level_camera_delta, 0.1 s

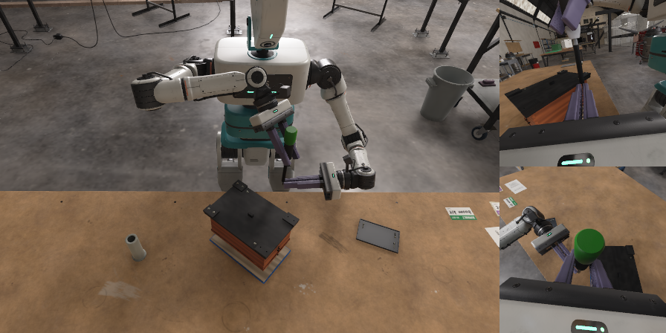R 138 667 673, 44 76 -48, -74 0 -68, 30. L 142 798 684, -99 11 -1, -1 0 100, 4. Base. Camera 1767, 1 72 69, 100 -2 0

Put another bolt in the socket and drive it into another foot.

R501500500500500499471 L499498501500500501511 B500500500
